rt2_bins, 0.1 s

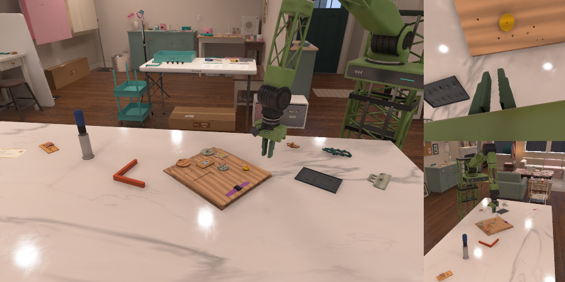R 823 -112 55, 1 0 -100, 10 -99 0, 15. Base. Camera 1615 403 593, -62 -64 -45, -72 69 0

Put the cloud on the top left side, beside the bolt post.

0 109 125 127 128 127 131 218 128 128 128
